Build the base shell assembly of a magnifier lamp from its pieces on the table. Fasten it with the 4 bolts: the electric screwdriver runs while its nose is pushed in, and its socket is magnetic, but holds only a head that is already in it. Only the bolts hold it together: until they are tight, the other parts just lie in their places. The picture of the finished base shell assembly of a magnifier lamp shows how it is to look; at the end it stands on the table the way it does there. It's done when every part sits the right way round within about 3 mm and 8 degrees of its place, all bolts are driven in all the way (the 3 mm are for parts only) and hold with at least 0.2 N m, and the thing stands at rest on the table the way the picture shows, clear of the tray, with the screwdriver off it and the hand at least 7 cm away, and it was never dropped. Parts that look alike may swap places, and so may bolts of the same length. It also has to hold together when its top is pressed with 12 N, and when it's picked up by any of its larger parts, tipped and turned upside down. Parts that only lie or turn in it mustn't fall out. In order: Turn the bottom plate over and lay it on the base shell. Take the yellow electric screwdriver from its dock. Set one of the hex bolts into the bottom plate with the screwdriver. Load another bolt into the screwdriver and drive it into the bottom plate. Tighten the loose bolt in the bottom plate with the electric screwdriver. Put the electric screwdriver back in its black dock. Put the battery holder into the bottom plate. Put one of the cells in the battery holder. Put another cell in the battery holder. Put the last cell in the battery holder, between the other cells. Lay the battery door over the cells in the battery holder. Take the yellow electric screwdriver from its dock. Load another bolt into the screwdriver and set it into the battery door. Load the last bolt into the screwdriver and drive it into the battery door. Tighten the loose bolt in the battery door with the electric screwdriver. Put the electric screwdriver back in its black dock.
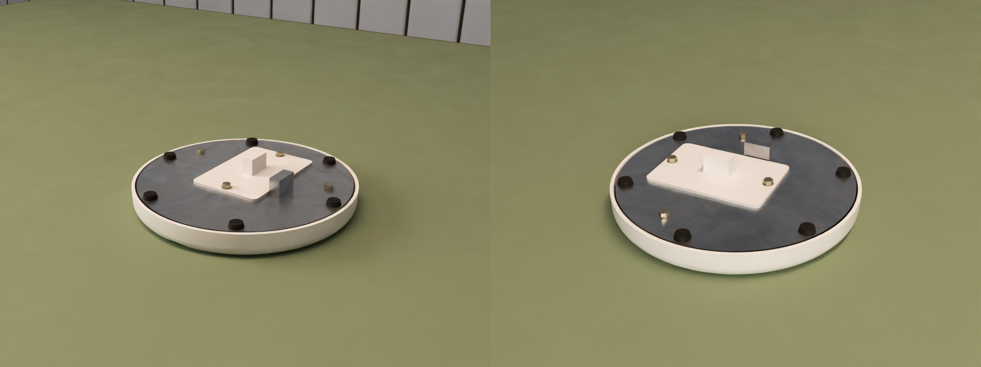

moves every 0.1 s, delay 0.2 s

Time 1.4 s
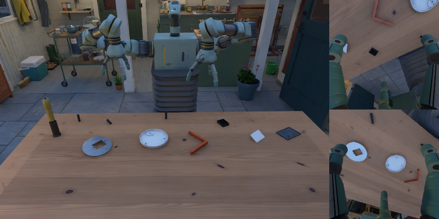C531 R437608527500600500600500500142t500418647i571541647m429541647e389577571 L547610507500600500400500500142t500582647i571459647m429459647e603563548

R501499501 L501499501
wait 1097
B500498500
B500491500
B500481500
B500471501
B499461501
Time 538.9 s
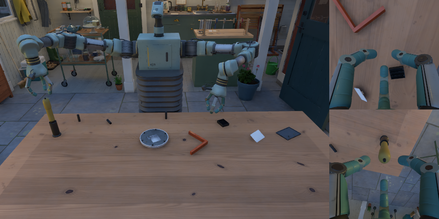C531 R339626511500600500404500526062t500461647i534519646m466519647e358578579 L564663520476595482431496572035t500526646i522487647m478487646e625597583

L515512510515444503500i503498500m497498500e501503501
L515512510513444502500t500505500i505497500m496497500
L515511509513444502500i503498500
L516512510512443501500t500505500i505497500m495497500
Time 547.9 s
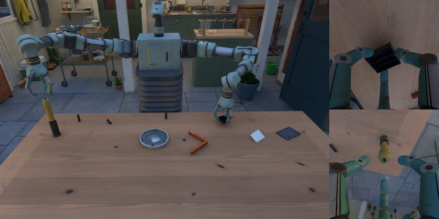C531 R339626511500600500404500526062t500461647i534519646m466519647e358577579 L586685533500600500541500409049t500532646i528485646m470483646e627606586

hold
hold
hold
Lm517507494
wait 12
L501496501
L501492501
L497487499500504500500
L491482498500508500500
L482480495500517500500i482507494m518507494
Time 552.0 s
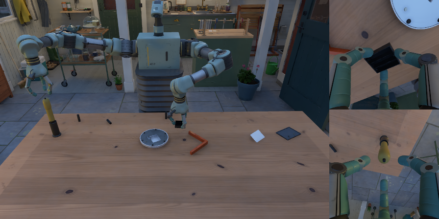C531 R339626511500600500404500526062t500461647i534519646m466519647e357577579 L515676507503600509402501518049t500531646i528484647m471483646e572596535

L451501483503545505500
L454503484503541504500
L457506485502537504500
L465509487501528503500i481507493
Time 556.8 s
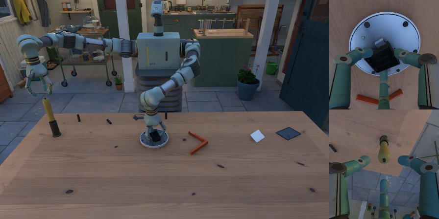C531 R339626511500600500404500526062t500461647i534519646m466519647e357577579 L482686495504599511457492590049t500530646i528483647m471482646e532605531

L501500500
L501499499499500500500
L501499499498500501500
L501499500497500501500i481507493
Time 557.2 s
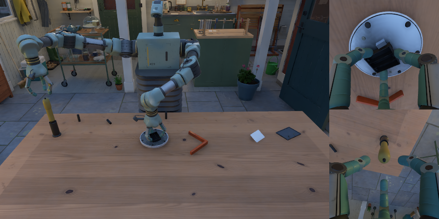C531 R339626511500600500404500526062t500461647i534519646m466519647e357577579 L482687494504599511457492590049t500530646i527483647m470482646e532606531

L501500500496500502500i480507493m519506494
L501500501495500502500
L501500501494500502500
L501500501494500502500t500491497
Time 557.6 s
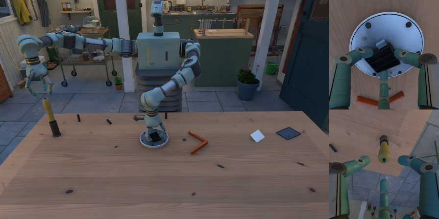C531 R339626511500600500404500526062t500461647i534519646m466519647e357577579 L481687494503600508457494590049t500530646i527483647m470482646e533605531

L501500501494500502500i481506493
L501500501495500502500
L501500501496500502500
L501501501i480507493
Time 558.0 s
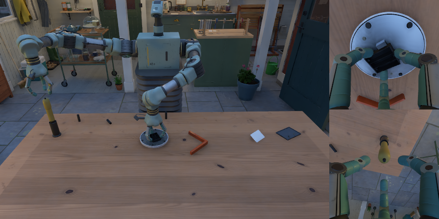C531 R339626511500600500404500526062t500461647i534519646m466519647e357577579 L482688495501600502457499590049t500530646i527483647m470482646e537605530

L501501501t500492497i481506493
hold
hold
hold
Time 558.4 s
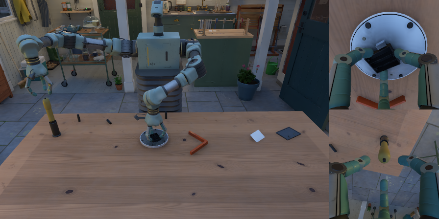C531 R339626511500600500404500526062t500461647i534519646m466519647e357577579 L482688495500600499457500590049t500530646i527483647m470482646e539605530

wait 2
Lt500492498
hold
Lt500495499i489504497m512503497
Lt500499500i498501500m502501500
Lt500501500i501499500m499499500
Lt500502500i502498500m498499500
Lt500503500i503498500m497498500
Lt500506500i507496500m495496500
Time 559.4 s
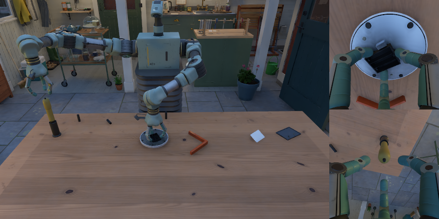C531 R339626511500600500404500526062t500461647i534519646m466519647e357577579 L482688495500600499457501590053t500533646i529483647m468482646e539605530

Lt500513500i513492500m489492500
Li514492499m487492500
Lm489493500
Li504498500m492496500
Li499501500
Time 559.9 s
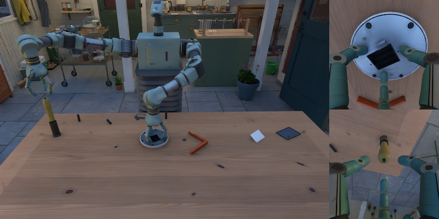C531 R339626511500600500404500526062t500461647i534519646m466519647e357577579 L482688495500600499457501590075t500544646i539477647m460477646e539605530

Lm498499500
Li497502500
Lm500500501
Lm501501501
Lm502501501
hold
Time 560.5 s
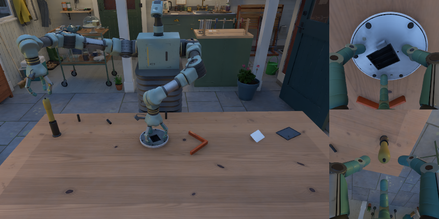C531 R339626511500600500404500526062t500461647i534519646m466519647e357577579 L482688495500600499457501590082t500546646i541476646m454473646e539605530

Lm503502500
Lm503502500
Lm504503500
hold
Lm504503500
Lm504502500
hold
hold
hold
hold
hold
hold
hold
hold
Lm502501501
hold
hold
hold
Lm502501500
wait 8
Lm501501499
hold
hold
Lm501500500
hold
